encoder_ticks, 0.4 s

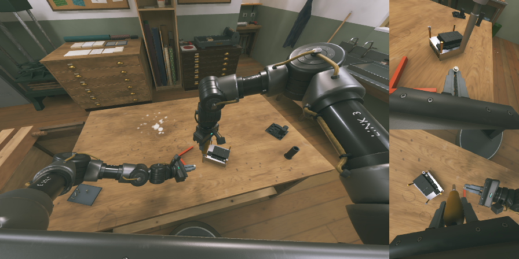R joints 102 4 -110 100 -69 8 137, 478 -33 294, 1 1 -100, -75 66 0, 34. L joints 49 34 -108 102 11 -18 -127, 454 25 109, 41 -75 -51, -88 -48 0, 4. Torso joints 865. Base. Camera 129 3 799, 66 2 -75, 3 -100 0
3203,2093,798,3184,1262,2137,3609,34,2607,2433,824,3205,2173,1843,604,4,865,0,0,2048

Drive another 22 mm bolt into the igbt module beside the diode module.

3225,2023,840,3167,1237,2168,3668,0,2608,2434,825,3207,2172,1842,605,0,865,0,0,2048
